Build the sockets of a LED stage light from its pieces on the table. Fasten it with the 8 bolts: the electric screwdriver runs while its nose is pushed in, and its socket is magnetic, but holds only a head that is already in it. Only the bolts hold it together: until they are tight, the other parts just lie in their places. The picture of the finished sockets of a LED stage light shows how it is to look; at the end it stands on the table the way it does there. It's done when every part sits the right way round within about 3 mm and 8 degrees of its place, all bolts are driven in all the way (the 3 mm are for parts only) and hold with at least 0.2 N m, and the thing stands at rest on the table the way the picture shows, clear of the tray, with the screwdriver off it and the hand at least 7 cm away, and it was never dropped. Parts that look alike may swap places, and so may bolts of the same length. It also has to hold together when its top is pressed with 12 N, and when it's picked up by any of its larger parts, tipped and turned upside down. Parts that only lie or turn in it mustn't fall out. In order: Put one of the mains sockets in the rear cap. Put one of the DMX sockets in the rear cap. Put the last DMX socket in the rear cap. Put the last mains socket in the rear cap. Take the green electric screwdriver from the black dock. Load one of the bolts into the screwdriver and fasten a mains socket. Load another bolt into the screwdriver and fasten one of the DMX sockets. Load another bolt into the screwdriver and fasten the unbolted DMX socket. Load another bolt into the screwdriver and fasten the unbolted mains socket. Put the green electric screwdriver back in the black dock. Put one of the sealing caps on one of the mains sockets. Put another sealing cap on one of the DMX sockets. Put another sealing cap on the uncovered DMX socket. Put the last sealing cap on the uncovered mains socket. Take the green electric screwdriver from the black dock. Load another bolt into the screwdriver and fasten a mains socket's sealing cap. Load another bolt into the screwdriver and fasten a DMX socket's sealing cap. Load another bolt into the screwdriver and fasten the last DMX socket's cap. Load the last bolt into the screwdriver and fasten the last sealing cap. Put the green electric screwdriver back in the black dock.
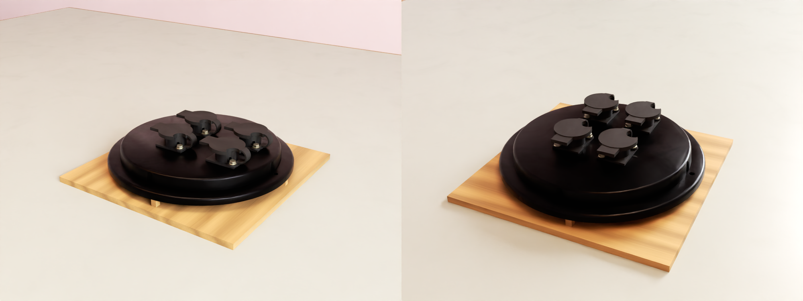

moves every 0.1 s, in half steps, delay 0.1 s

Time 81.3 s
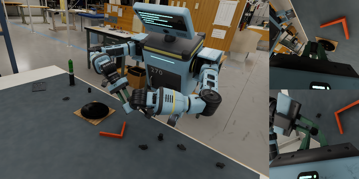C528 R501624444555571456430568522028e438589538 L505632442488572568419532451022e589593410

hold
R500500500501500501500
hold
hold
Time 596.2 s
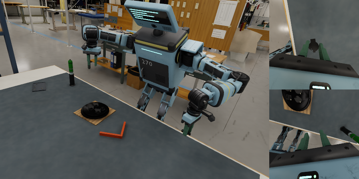C528 R433607533500600500401500514037e416566608 L580647418500600501426500433033e645585458

B504483500
B505480500
B506476501
B506473501
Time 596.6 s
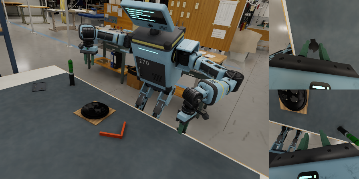C528 R426607536500600500401500514037e408566611 L573647421500600501426500433033e637585461

B507471500
B508469500
B508466501
B508464501
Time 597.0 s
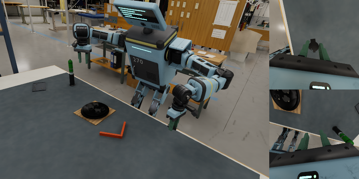C528 R413607541500600500401500514037e395566617 L560647427500600501426500433033e624585467

B508464500
B509463500
B509463500
B509463501
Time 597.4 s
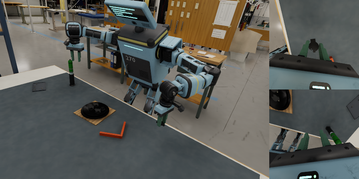C528 R398607548500600500401500514037e379566623 L545647434500600500426500433033e609585474

B509463501
B508464500
B508466500
B508468501
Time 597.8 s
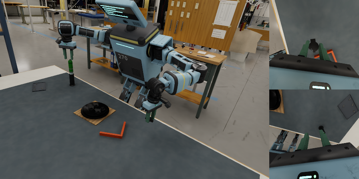C528 R382608555500600500401500514037e364566630 L530647440500600500426500433033e594585481

B507470501
B506473500
B506476500
B505479500
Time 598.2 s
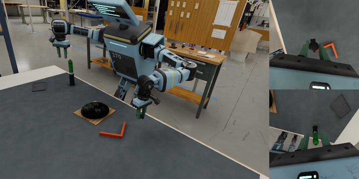C528 R370608560500600500401500514037e353566635 L518647446500600500426500432033e583585486

B504483500
B503487500
B502490500
B501494500
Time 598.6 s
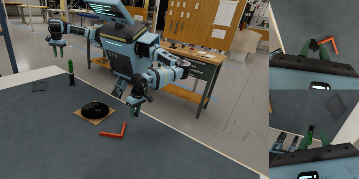C528 R363608563501600500401500514037e347566637 L511647449500600500426500432033e577585489

hold
hold
hold
hold
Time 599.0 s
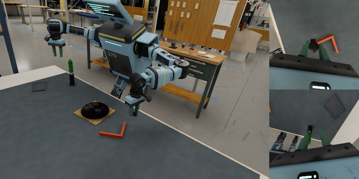C528 R363607563500600500401500514037e346566637 L511647449500600501426500432033e576585489

hold
hold
hold
hold
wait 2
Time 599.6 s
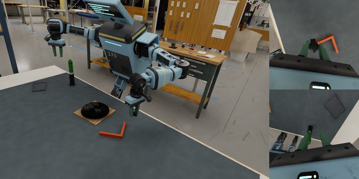C528 R363608563500600500401500514037e346566637 L511647449500600501426500432033e576585489

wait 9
L499500501500504500500
L493502505500514500500
L485504511500528500500
L474504520500544500500
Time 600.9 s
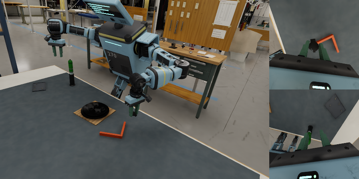C528 R363608563500600500401500514037e346566637 L510647450500600500421500438033e576585489

L464504527503560500500
L456504530503576500500
L451504533501586501500
L445504536501590501500
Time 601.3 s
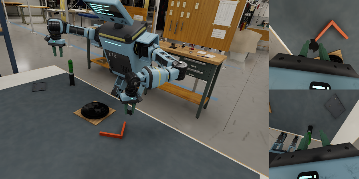C528 R363608563500600500401500514037e346566637 L501648456500600502401501484033e571587486

L445504536501590501500e462506482
L446502538503592503500
L448500539503592503500
L448504542503592503500
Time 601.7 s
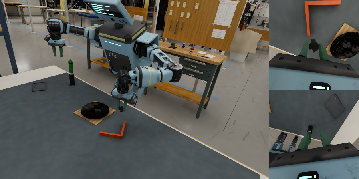C528 R363608563500600500401500514037e346566638 L489649464500600503415498552033e562589482

L448506542503592503500e460506485
L448504539502592504500
L446502535502592504500
L448502536502592504500
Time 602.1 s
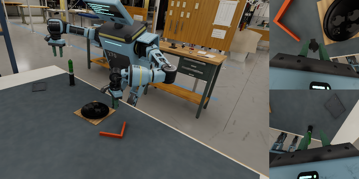C528 R363608563500600500401500514037e346566637 L478649473500600505469496595033e553591479

L448504539502590504500
L446506538502590504500e450504490
L449508535502588504500
L456512530503580506500
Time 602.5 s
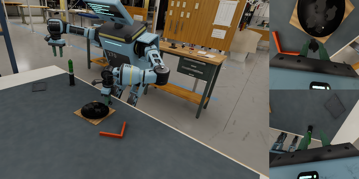C528 R363608563500600500401500514037e346566637 L466651481501600506538494593033e541593477

L464520524502566507500
L473528518500550506500
L481532512500532503500
L490534508500516500500
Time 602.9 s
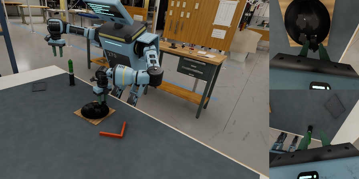C528 R363607563500600500401500514037e346566637 L459656486500600507575495566033e535596477

L497530503
L500520500
L501510499
L500504500500500500500
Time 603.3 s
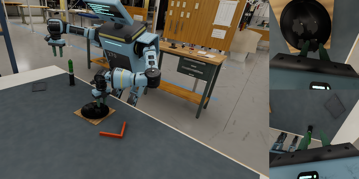C528 R363608563500600500401500514037e346566637 L458661487500600507578495563033e534598478

hold
hold
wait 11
L504504501
L507508501
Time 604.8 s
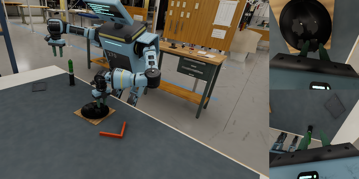C528 R363608563500600500401500514037e346566638 L458662487500600507578495563033e535599478

L504510501e504496498
L500510500
L499506501
hold
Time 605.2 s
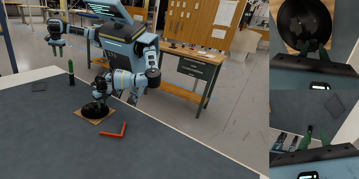C528 R363608563500600500401500514037e346567637 L459664487500600507578495563033e535598478

L497500503
L497500503
L497500503
L496500502501500501500
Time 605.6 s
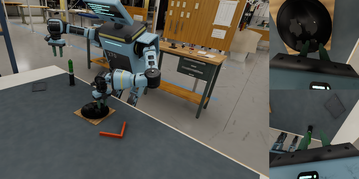C528 R363607563500600500401500514037e346567637 L458664487501600507578495563033e534598478

L496502504503500506500
L496502504503500508500
L497502503508500512500
L497504503511500515500
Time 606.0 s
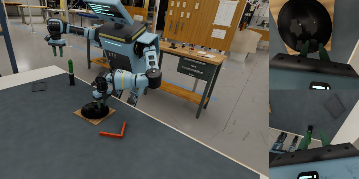C528 R363607563500600500401500514037e346567637 L458664487495599509578498563033e537599478

L499504504511502515500
L500506503509502514500
L500506503508500512500
L501508501508500510500
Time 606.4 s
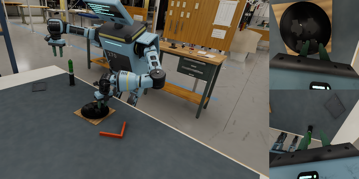C528 R363608563500600500401500514037e346567637 L458664487485598516578502563033e543600479

L501512501
L501514499501500501500
hold
hold
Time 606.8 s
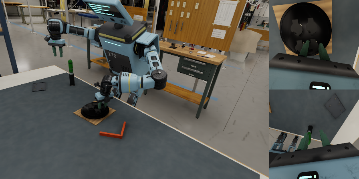C528 R363608563500600500401500514037e346567638 L458665487483597518578503562033e544600479

hold
hold
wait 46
L503504500500500500514
L503504500500500500504
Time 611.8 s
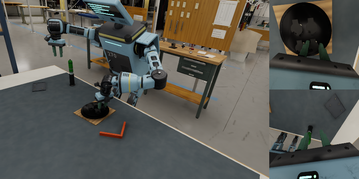C528 R363608563500600500401500514037e346567637 L459665487483597518578502562040e544601479

hold
L497494497
L499482501
L500466503
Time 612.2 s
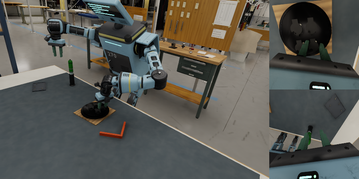C528 R363608563500600500401500514037e346567637 L458664487483597518578503562037e545600479

L503452500501494499500
L503438497501488496500
L508426494501478493500
L518418489501464490500e510458492
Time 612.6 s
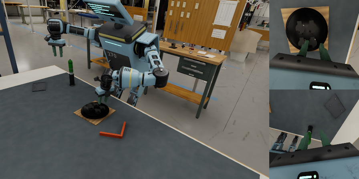C528 R363608563500600500401500514037e346567637 L460650487484597516572500570037e546595478

L525416485501452484500
L530416479499442483500
L534420474499436483500
L536422476499432483500
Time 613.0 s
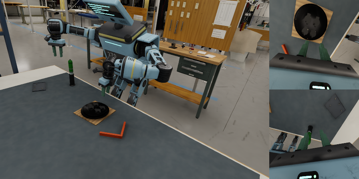C528 R363608563500600500401500514037e346567637 L466632482490599510536494593037e549586477

L536422476498432485500
L536420476495432485500e510456501
L533426479495438487500
L527440482495448490500
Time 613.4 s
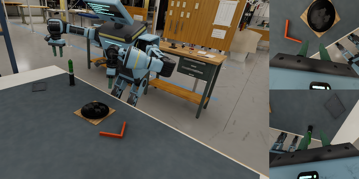C528 R363607563500600500401500514037e347566638 L474614477497600503485496599037e551577477

L521458486497458492500
L511468491497472494500
L504482496497484497500
L501492499
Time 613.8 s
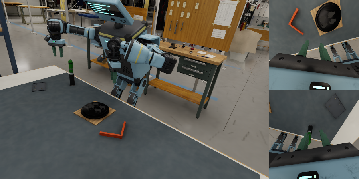C528 R363608563500600500401500514037e347566638 L477607475500600500462500593037e551574477

hold
hold
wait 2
B500497500
B500492500
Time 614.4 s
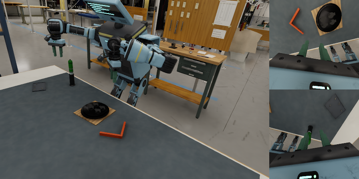C528 R363607563500600500401500514037e346566638 L477607475500600500462500593037e550573478

B500485500
B500479500
B500474500
B500471500
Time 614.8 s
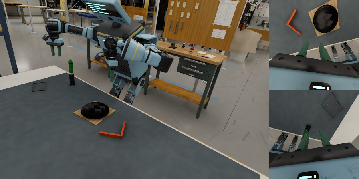C528 R356607569500600500401500514037e339566643 L470607480500600500462500593037e544573483

L500500500 B500468501
B500466501
B500466500
B500467500
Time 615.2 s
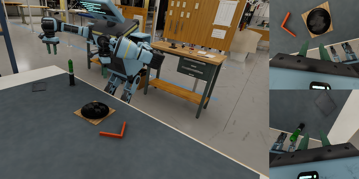C528 R344608577500600500401500513037e328566652 L458607489500600500462500593037e532573492

B500470500
B500473500
B500477500
B500482500
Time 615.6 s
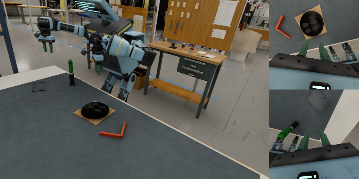C528 R334608585500600500401500513037e318566659 L448607497501600500462500593037e522573499

B500488500
B500495500
hold
hold
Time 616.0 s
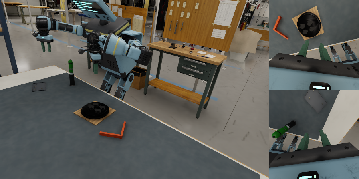C528 R331608587501600500401500513037e315566661 L446607499501600500462500593037e520573501

hold
hold
hold
hold
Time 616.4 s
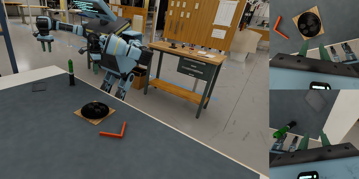C528 R331608587500600500401500513037e315566661 L446607499500600500462500593037e520573501

hold
hold
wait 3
L500500500500500500533
L495500506
